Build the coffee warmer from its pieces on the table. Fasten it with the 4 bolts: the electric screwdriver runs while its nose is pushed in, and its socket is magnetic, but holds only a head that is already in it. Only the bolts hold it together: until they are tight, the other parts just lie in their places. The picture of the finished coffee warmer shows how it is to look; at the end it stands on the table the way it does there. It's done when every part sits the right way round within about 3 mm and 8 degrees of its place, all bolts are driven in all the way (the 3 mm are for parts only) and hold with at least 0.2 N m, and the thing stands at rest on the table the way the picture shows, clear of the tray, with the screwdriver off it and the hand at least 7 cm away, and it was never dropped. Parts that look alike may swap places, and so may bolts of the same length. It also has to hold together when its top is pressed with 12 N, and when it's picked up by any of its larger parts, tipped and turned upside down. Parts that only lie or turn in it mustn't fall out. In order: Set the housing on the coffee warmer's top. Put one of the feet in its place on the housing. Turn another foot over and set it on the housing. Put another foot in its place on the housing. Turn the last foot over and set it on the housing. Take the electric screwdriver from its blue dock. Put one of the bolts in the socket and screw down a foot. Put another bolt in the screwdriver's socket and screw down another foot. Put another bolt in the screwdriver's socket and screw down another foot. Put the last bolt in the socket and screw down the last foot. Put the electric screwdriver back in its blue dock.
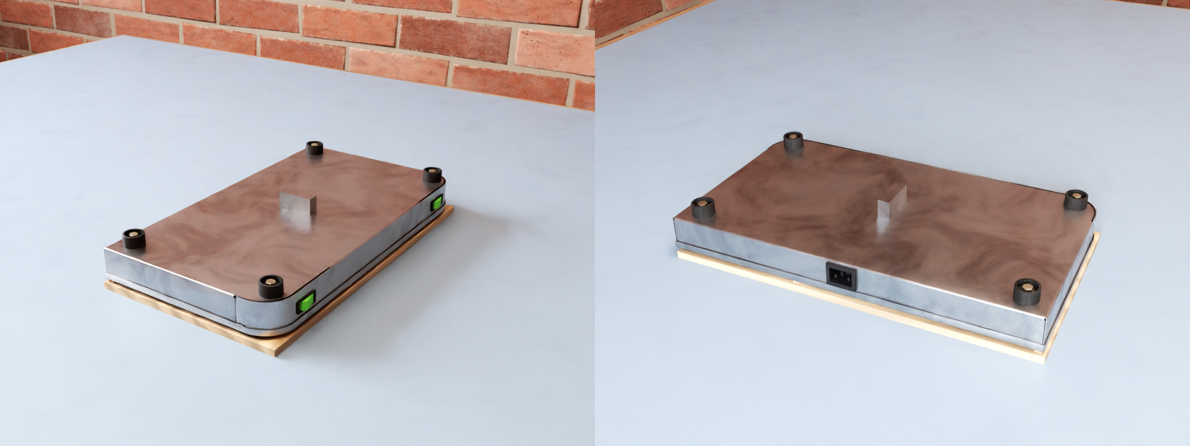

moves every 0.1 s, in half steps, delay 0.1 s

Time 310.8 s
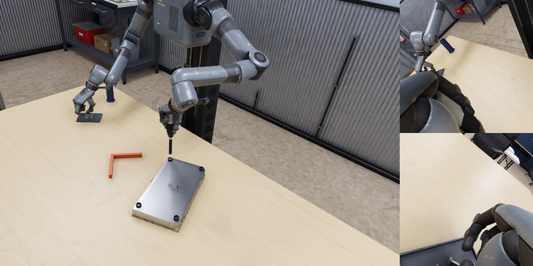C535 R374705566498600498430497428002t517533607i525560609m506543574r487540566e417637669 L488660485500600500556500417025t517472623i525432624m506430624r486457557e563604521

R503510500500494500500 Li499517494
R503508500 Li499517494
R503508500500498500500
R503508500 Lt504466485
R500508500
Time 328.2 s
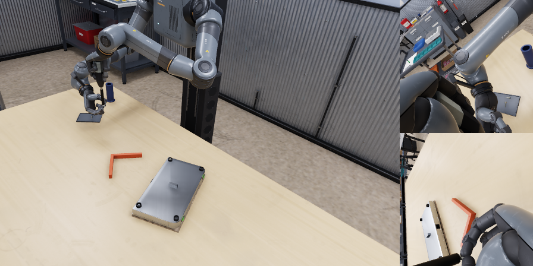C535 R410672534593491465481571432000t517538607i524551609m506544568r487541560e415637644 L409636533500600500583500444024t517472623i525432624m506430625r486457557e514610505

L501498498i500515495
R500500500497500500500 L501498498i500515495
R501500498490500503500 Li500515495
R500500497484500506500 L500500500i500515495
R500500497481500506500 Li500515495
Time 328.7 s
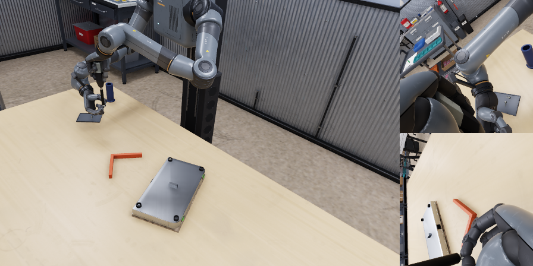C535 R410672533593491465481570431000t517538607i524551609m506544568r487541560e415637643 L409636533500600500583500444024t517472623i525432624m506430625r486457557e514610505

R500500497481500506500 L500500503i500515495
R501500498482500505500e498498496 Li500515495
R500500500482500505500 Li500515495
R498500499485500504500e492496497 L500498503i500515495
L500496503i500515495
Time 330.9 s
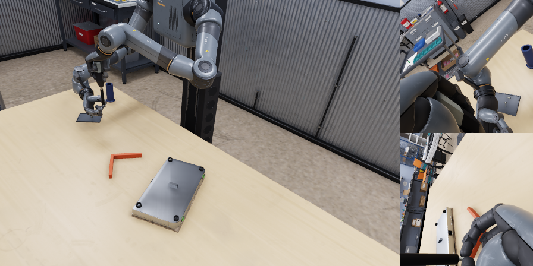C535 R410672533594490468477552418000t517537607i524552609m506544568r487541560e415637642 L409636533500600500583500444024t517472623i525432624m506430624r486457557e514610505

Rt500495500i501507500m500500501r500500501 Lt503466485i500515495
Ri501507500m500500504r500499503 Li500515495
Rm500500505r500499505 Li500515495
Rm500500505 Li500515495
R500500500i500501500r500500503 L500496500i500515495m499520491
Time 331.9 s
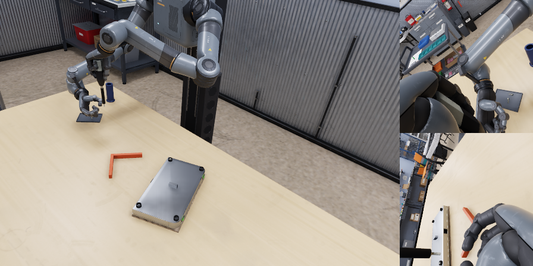C535 R404675536596495474480550416004t517532607i525561609m506544575r487540566e411634639 L413632527500600500586500448024t517472623i525432624m506430624r486457557e516608504

R485510514496472524500 L549508410500478500500i500515495m499520491
R490508515494470525500 L551508414500478500500i500515495m499520491
R490508515494470525500 L553508417500478500500i500515495m499520491
R490508515496472524500 L558508421498478499500i500515495m499520491
R490508515494472523500 L564508420498478499500i500515495m499520491
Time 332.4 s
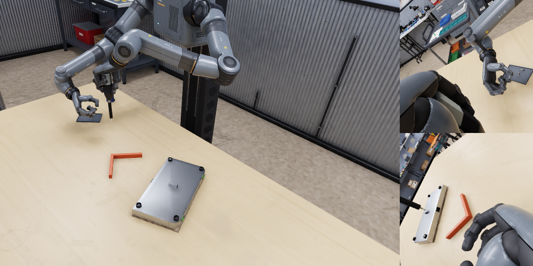C535 R400678541599516500493542410004t517532607i525561609m506544575r487540566e404625628 L426635503499600500594501467024t517472623i525432624m506430624r486457557e534605505

R490508515493472524500 L567508422500478500500i500515495m499520491
R490510515494472525500 L569506426500478500500i500515495
R490510515494470525500t500501500 L569506429500478500500i500515495
R491508516496470524500 L569508429500478497500i500515496
R490508515496472524500 L569508426500478497500i500515496
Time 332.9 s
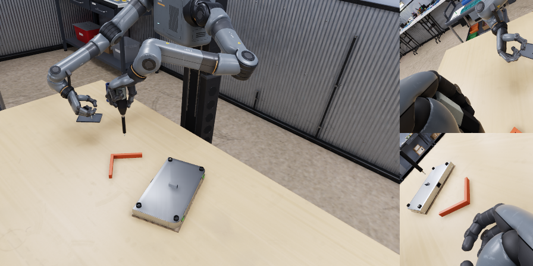C535 R396682545590537523509537408004t517532607i525561609m506544575r487540566e400617618 L445638483499600500599501487024t517472623i525432624m506430624r486457557e550600509

R490508515494472523500 L566506424500478500500i500515495
R490508515493472524500 L564508423500478500500i500515495m499520491
R491508513493470524500t500499500 L562508422498478499500i500515495m499520491
R491510516494472523500t501502500i500498499 L561508420498478499500i500515495
R490508515494472523500t501504499i500496498m500500497r500500497 L560508418498478499500i500515495m499520491
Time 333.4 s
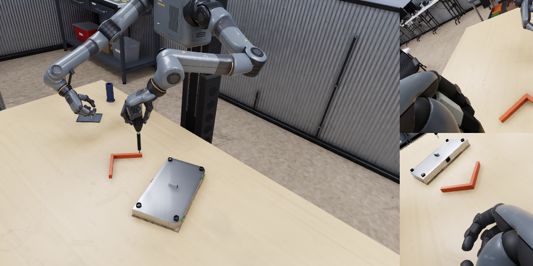C535 R393685549573555540523536410003t517533607i525561609m506544575r487540566e400614615 L460640464500600500600500506024t517472623i525432624m506430624r486457557e558598513

R490510518491472523500t501506498i500494498 L560508418500480500500i500515495
R492508514489470522500t500499501i500501501m500500501r500500501 L560508418500478500500i500515496
R491508516487470518500 L559506419498478499500i500515496
R491508516484470516500 L559508419498478499500i500515496
R494508515481470513500e489506526 L558512421500478500500i500515495m499520491
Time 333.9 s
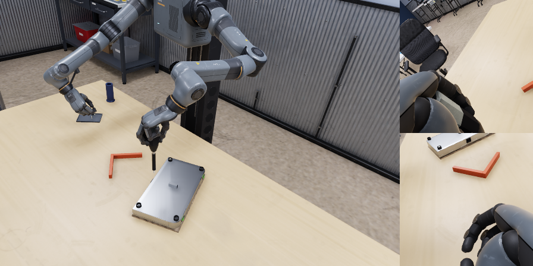C535 R390688553548571551540534415000t518535607i525558608m506544574r487540566e399616619 L477643441499600501597500526024t517471623i525432624m506430624r486457557e558598513

R492510514480472511500 L558520424500478500500i500515495m499520491
R492512514480472508500 L556532427498476499500i500515495m499520491
R492514514478470507500 L552544429498476499500i500514495m499520491
R494514513477470506500 L545550436498478499500i500514495m499520491
R494514513478472504500 L538552446498482499500i500514496
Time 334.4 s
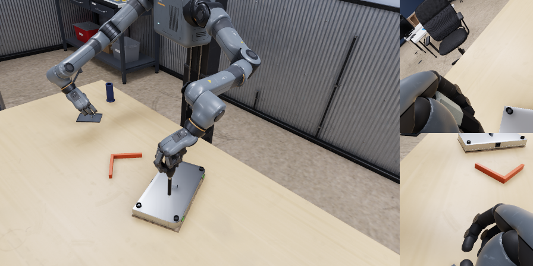C535 R387691557526585546560524423002t518533608i525560609m506544575r487540567e397618625 L492651421499600501589500546024t517471623i525433624m506430624r486457557e552599510

R495514511477472501500 L526542462498486499500i500515496
R495516511477472501500 L516528477498490499500i500515496
R494516513477472501500 L507512490i500515495m499520491
R495514514477472501500 Li500515495m499520491
R495514514476472503500 Lt504466485i500515495m499520491
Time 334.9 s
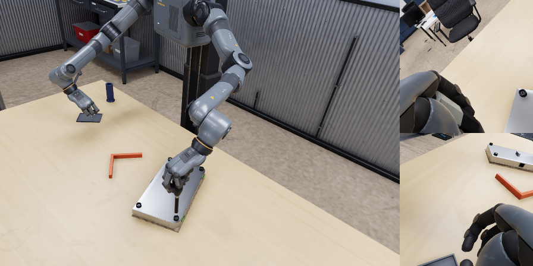C535 R385696559513594531580509440002t518533608i525560609m506544575r487540567e397620628 L499661411499600501583500555024t517471623i525433624m506430624r486457557e544602507

R495514514476472503500 Li500514496
R494514513476470503500 Li500514496
R492516511477470501500 Li500514495m499520491
R494516513477472501500 Li500515495m499520491
R495514514479474502500 Li500515495m499520491
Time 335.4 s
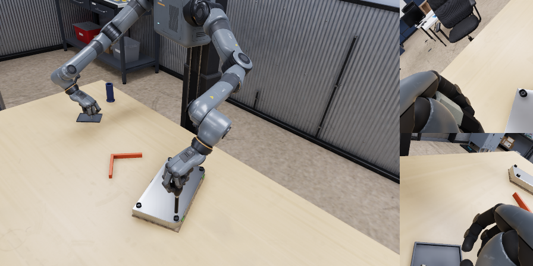C535 R383701562505599512593500463002t518533608i525560609m506544575r487540567e397621632 L499661411500600501583500555024t517471623i525433624m506430624r486457557e544602507

R496512512482478502500 Li500514496
R497508508487484501500 Li500514496
R497504505493492500500 Li500514496
Li500515496
Li500515495m499520491
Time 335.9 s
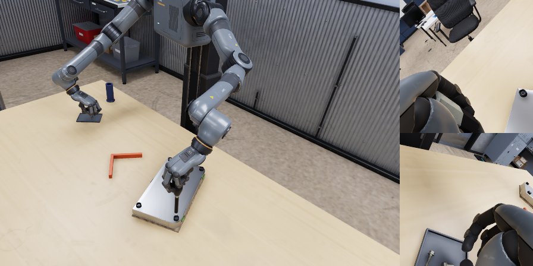C535 R382703563503600500597497477002t518533608i525560609m506544575r487540567e397622635 L499661411500600501583500555024t517471623i525433624m506430624r486457557e544602507

R502498501 Li500515495m499520491
Li500515495m499520491
Li500514496
Li500514496
Li500514496
Lt505466485i500514495m499520491
Li500515495m499520491
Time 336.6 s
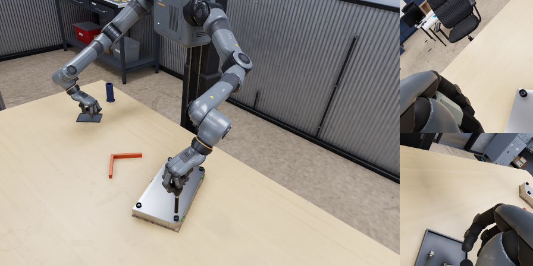C535 R382703563503600500597497477002t518533608i525560609m506544575r487540567e397622635 L499661411500600501583500555024t517471623i525433624m506430624r486457557e544602507

Li500515495m499520491
Li500515496m499520492
Li500515496m499520492
Li500515496m499520492
Lt503466485i500515495m499520491
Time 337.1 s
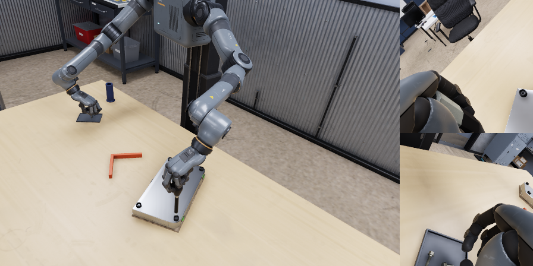C535 R382703563503600500597497477002t518533608i525560609m506544575r487540567e397622635 L499661411500600501583500555024t518471623i525432624m506430624r486457557e544602507

Li500515495m499520491
Li500515495m499520491
Li500515495m499520491
Li500515496
Li500515496
Li500515496
Li500515495m499520491
Li500515495m499520491
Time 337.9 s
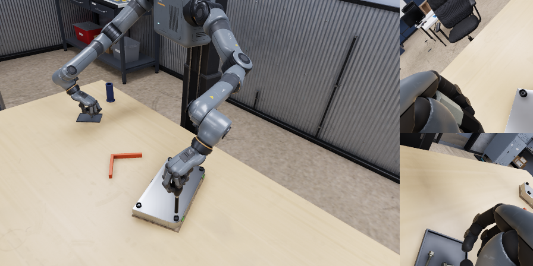C535 R382703563503600500597497477002t518533608i525560609m506544575r487540567e397622635 L499661411500600501583500555024t517471623i525432624m506430624r486457557e544602507

Li500515495m499520491
Li500515495m499520491
Li500515495m499520491
Li500515496
Li500515496
L503502500i500515496
L504508498i500515495m499520491
L503512500i500515495m499520491
L500508500i500515495m499520491
L500504500i500515495m499520491
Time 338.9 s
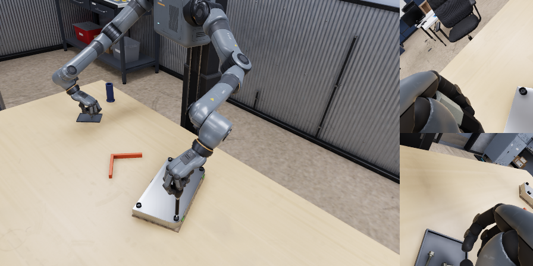C535 R382703563503600500597497477002t518533608i525560609m506544575r487540567e397622635 L499663411500600501583500556024t517471623i525433624m506430624r486457557e543602507

Li500515495m499520491
Li500515496
L502496501i500514496
Li500515496
Li500515495m499520491
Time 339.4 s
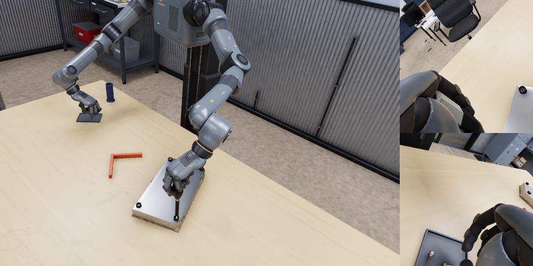C535 R382703563503600500597497477002t518533608i525560609m506544575r487540567e397622635 L499664411500600501583500555024t517471623i525432624m506430624r486457557e543603507

Li500515495m499520491
Li500515495m499520491
Li500515496
Li500515496
Li500515496
Li500515495m499520491
Li500515495m499520491
Li500515495m499520491
Li500515495m499520491
Li500515495m499520491
Li500515496
Li500514496
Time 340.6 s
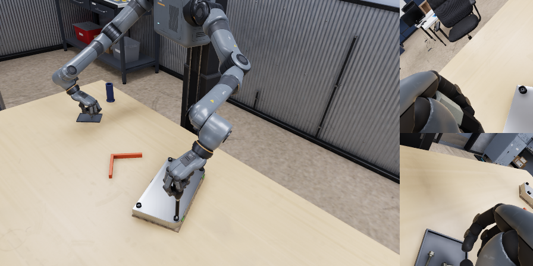C535 R382703563503600500597497477002t518533608i525560609m506544575r487540567e397622635 L499664411500600501583500555024t517471623i525432624m506430624r486457557e543603507

Li500515496
Li500515495m499520491
Li500515495m499520491
Li500515495m499520491
Lt503466486i500515496
Li500515496
Li500515496
Li500515495m499520491
Li500514495m499520491
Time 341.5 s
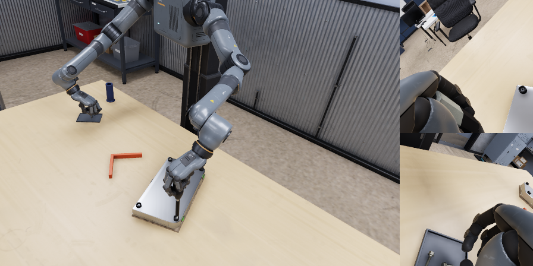C535 R382703563503600500597497477002t518533608i525560609m506544575r487540567e397622635 L499664411500600501583500555024t517472623i525433624m506430624r486457557e543603507

Li500514495m499520491
Lt504466485i500514495m499520491
Li500514496
Li500514496
Li500514496
Li500514496
Li500514496
Li500514496
L499496502i500514496
L496498502i500514496
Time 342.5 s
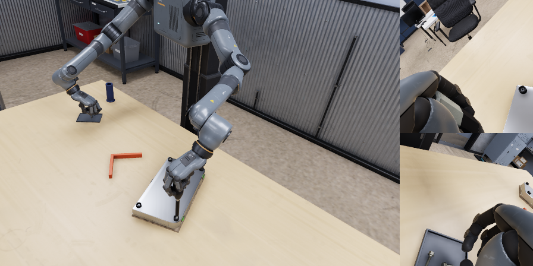C535 R382703563503600500597497477002t518533608i525560609m506544575r487540567e397622635 L499664411500600501583500555024t516471623i525433624m506430624r486457557e543603507

Li500514496
Li500514496
L499498502i500514496
Li500514496
L500500503i500514496
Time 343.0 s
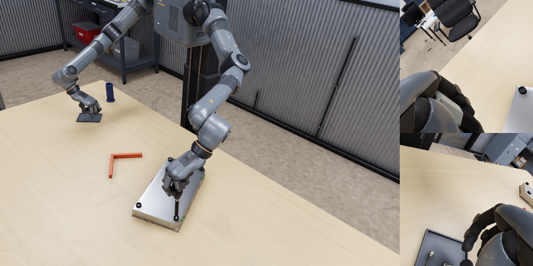C535 R382703563503600500597497477002t518533608i525560609m506544575r487540567e397622635 L499664411500600501583500555024t516471623i525433624m506430624r486457557e543603507

L502500501i500514496
L499500502i500514496
L499498502i500514496
Li500514496
Li500514496
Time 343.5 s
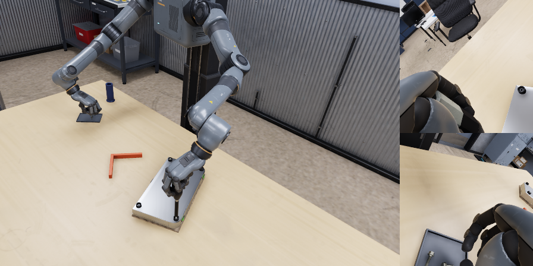C535 R382703563503600500597497477002t518533608i525560609m506544575r487540567e397622635 L499665411500600501583500555024t516471623i525433624m506430624r486457557e542603507

Li500514496
Li500514496
Lt505466486i500514496
L500498500i500514496
Li500514496
L498498499i500515495m499520491
L498498499i500515495m499520491
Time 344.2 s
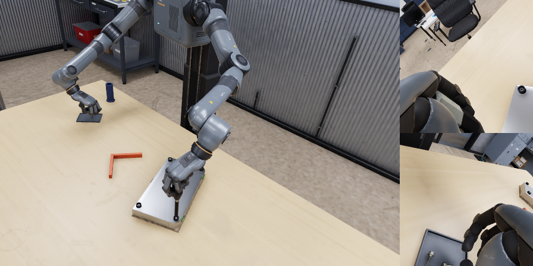C535 R382703563503600500597497477002t518533608i525560609m506544575r487540567e397622635 L499665411500600501583500556024t517471623i525432624m506430624r486457557e542603507

Li500515495
L499500502i500514496m499520492
L499502502i500514496m499520492
L500504500i500514496m499520492
L502506501t503466485i500515495m499520491
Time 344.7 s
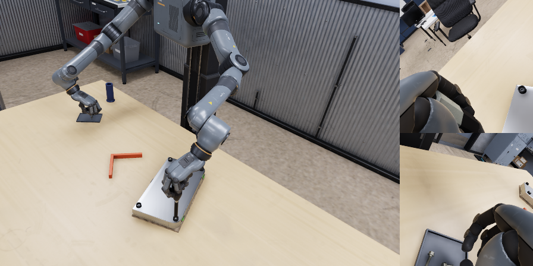C535 R382703563503600500597497477002t518533608i525560609m506544575r487540567e397622635 L498666411500600501583500555024t517471623i525432624m506430624r486457557e541603507

L499496502i500515496
Li500514496m499520492
Li500514496m499520492
Li500515495m499520491
Li500515495m499520491
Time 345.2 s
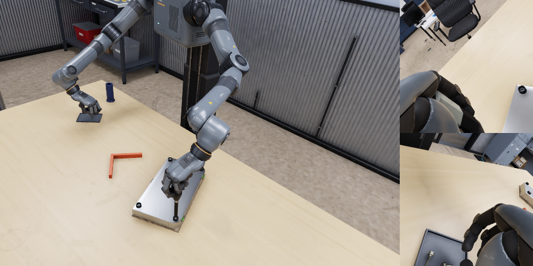C535 R382703563503600500597497477002t518533608i525560609m506544575r487540567e397622635 L498666411500600501583500555024t517471623i525432624m506430624r486457557e541603507

Li500515495m499520491
Li500514496
Li500514496
L502494501i500514496
Li500514496
Li500514495m499520491
Li500514495m499520491
L500498500i500514496
L500500500i500514496
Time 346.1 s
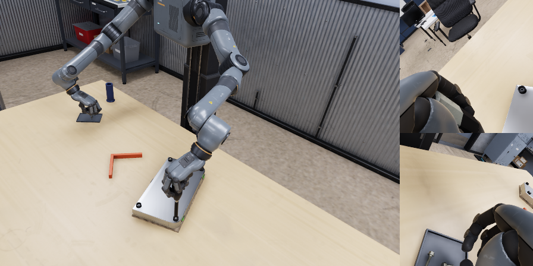C535 R382703563503600500597497477002t518533608i525560609m506544575r487540567e397622635 L499665411500600501583500555024t517471623i525433624m506430624r486457557e542603507

L499502502i500514496
L499504502i500515496
L499504502i500515496
L499504502t504466486i500514496
L502496501i500514495m499520491
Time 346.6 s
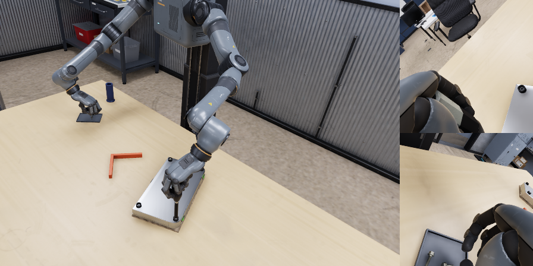C535 R382703563503600500597497477002t518533608i525560609m506544575r487540567e397622635 L498667410500600501583500555024t517471623i525433624m506430624r486457557e541604507

L502496501i500514495m499520491
Li500514495m499520491
Li500514496m499520491
Li500514496m499520491
Li500514496m499520491
Li500514496m499520491
L500500500i500514496m499520491
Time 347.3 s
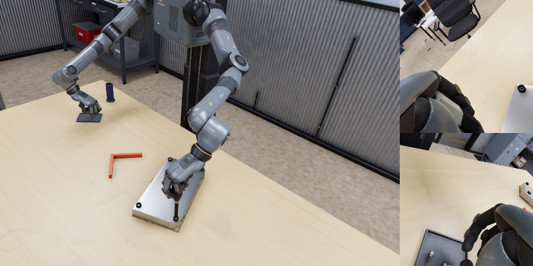C535 R382703563503600500597497477002t518533608i525560609m506544575r487540567e397622635 L499667411500600501583500555024t517471623i525432624m506430624r486457557e541604507

L500502500i500514496
L499506502i500514496
L499508502i500514496
L502510501i500514496
Li500514496
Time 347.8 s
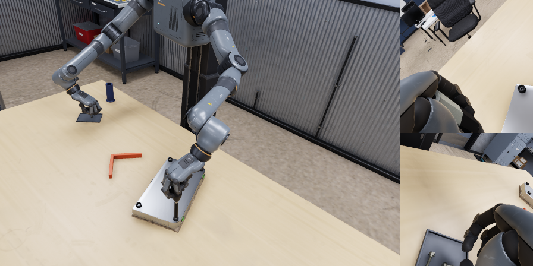C535 R382703564503600500597497477002t518533608i525560609m506544575r487540567e397622635 L498667411500600500583500555024t517471623i525433624m506430624r486457557e540604507

L502510501i500514496
Li500514496
Li500514496
Li500514496
L502510501i500514496
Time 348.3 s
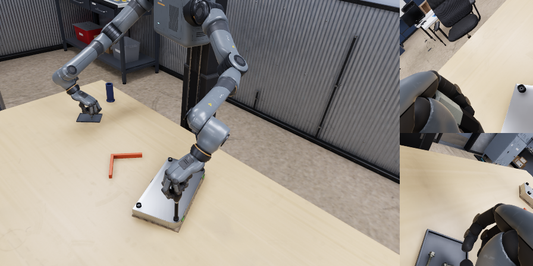C535 R382703564503600500597497477002t518533608i525560609m506544575r487540567e397622635 L498667411500600500583500555024t517471623i525433624m506430624r486457557e540604507

Li500514496
Li500514496
Lt505466486i500514496
L502510501i500514496
Li500514496
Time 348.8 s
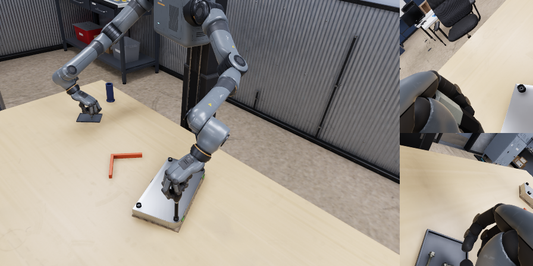C535 R382703564503600500597497477002t518533608i525560609m506544575r487540567e397622635 L498667411500600500583500555024t517471623i525433624m506430624r486457557e540604507

Li500514496m499520492
Li500514496m499520492
L500510500i500514496m499520492
Li500515496m499520492
L502510501t503466486i500515496m499520492
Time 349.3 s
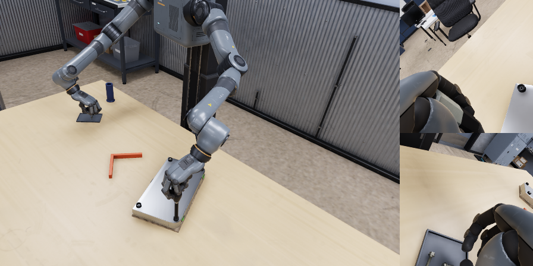C535 R382703564503600500597497477002t518533608i525560609m506544575r487540567e397622635 L498668411500600500583500556024t518471623i525432624m506430624r486457557e540604507

L502510501i500515496m499520492
Li500515496m499520492
L502510501i500515496m499520492
Li500515496m499520492
L502510501i500515495
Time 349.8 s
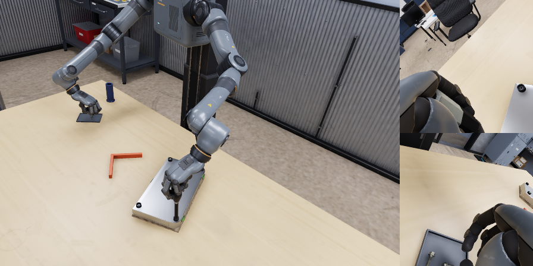C535 R382703564503600500597497477002t518533608i525560609m506544575r487540567e397622635 L498668411500600500583500556024t518471623i525432624m506430624r486457557e540604507

Li500515495
L503510500i500515495
Li500514496m499520492
L502510501i500514496m499520492
Lt502466486i500514496m499520492
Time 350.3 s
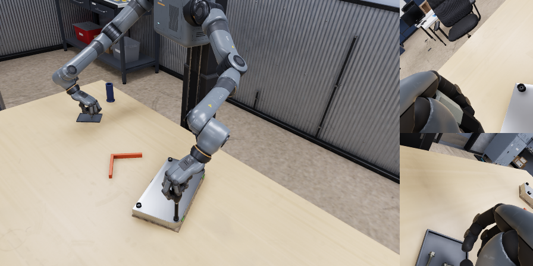C535 R382703564503600500597497477002t518533608i525560609m506544575r487540567e397622635 L498668410499600500583500556024t518471623i525432624m506430624r486457557e540604506

L502510501i500514496m499520492
Li500514496m499520492
L500510500i500514496
Li500514496
L502510501i500514495m499521491
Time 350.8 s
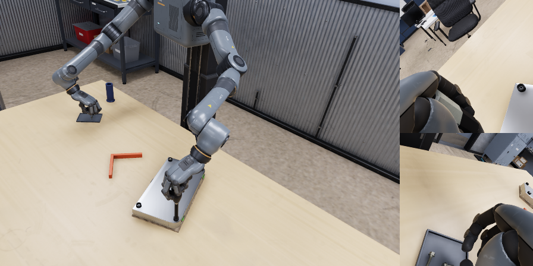C535 R382703564503600500597497477002t518533608i525560609m506544575r487540567e397622635 L498668411499600500583500556024t516471623i525433624m506430625r486457557e540604507

Lt504467486i500514496m499521491
Li500514496m499521491
Li500514496m499521491
L502510501i500514496m499521491
Li500514496m499521491
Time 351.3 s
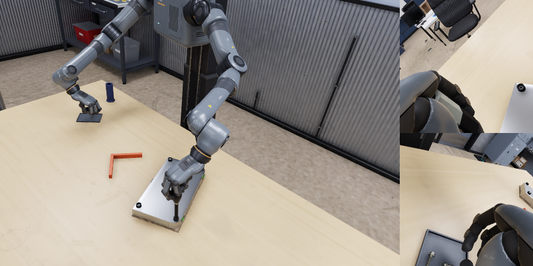C535 R382703564503600500597497477002t518533608i525560609m506544575r487540567e397622635 L498669411499600500583500556024t516471623i525433624m506430624r486457557e540604507

Li500514496m499521491
Li500514496m499521491
Li500514496m499521491
L502508501500500500500i500515496m499520492
L500508500t498466485i500515495m499518492
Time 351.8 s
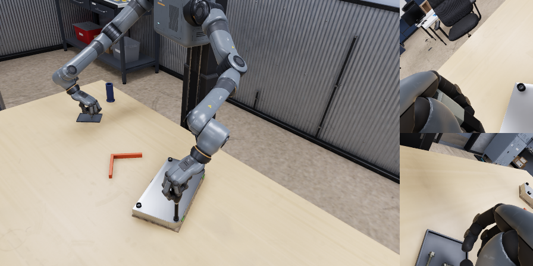C535 R382703564503600500597497477002t518533608i525560609m506544575r487540567e397622635 L499669411499600500583500556023t523472623i525432624m506432624r486457557e540604507

Li500515495m499516493
L499510502t494466485i500515495m499516493
Lt499467486i500515496m499519492
Li500514496m499521491
Lt504467486i500514496m499522491
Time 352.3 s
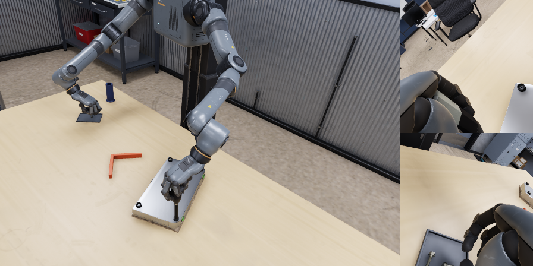C535 R382703564503600500597497477002t518533608i525560609m506544575r487540567e397622635 L498669411499600500583501556024t515471623i525433624m506429624r486457557e540605507

L503510502t505467486i500514496m499522491
Li500514496m499522491
Li500514496m499522491
L503510500i500514496m499522491
Li500514496m499522491
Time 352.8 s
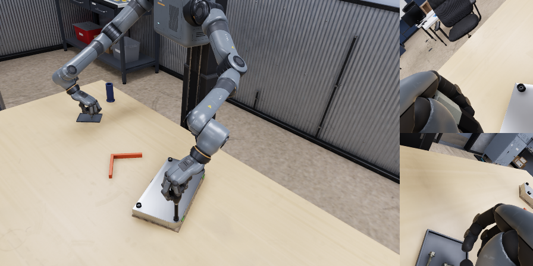C535 R382703564503600500597497477002t518533608i525560609m506544575r487540567e397622635 L498669411499600500583501556024t515471623i525433624m506429624r486457557e540605507

Li500514496m499522491
Li500514496m499522491
Li500514496m499522491
Lt505467486i500514496m499522491
Li500514496m499522491
L502506501i500514496m499522491
L502502501i500514496m499522491
L502496501i500514496m499522491
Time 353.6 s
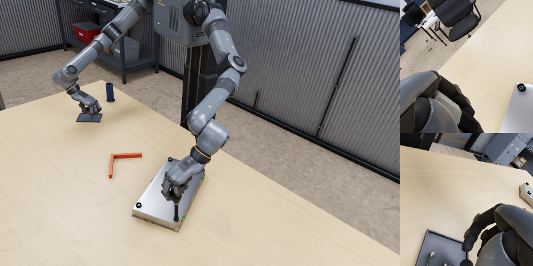C535 R382703564503600500597497477002t518533608i525560609m506544575r487540567e397622635 L498669411499600500583501556024t516471623i525433624m506429624r486457557e540605507

L502492501t505467486i500514496m499522491
L503488500i500514496m499522491
L503484500i500514496m499522491
L500474500i500514496m499521491
L499468502i500514496m499521491
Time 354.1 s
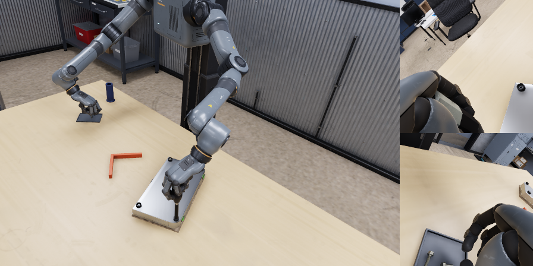C535 R382703563503600500597497477002t518533608i525560609m506544575r487540567e397622635 L499668410499600501583500556024t516471623i525432624m506429624r486457557e541604507

L500468503i500514496m499521491
L500468503i500514496m499521491
L500474500i500514496m499521491
Lt505467486i500514496m499521491
Li500514496m499521491
